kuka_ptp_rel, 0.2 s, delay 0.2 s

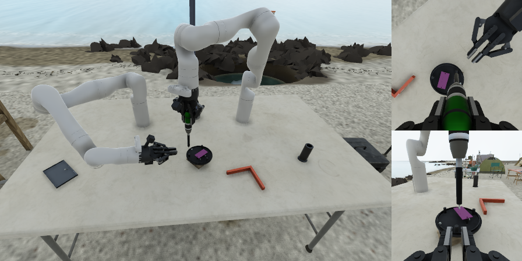R joints -45 83 -58 96 -14 57 122, 454 -139 121, -25 95 -19, 97 26 0, 13. L joints 23 40 -49 64 29 87 149, 436 -59 289, 1 0 -100, -57 -82 0, 30. Camera 1085 -99 741, -78 9 -62, 9 100 2

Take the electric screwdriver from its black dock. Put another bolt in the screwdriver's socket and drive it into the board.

R: PTP_REL {A1 3.68, A2 -3.07, A3 -0.07, A4 4.99, A5 -0.32, A6 -8.17, A7 -1.80}
R: GRIP(4.6)
L: PTP_REL {A1 -4.44, A2 -2.15, A3 -0.98, A4 6.50, A5 -0.84, A6 -4.02, A7 0.92}
L: GRIP(0.5)
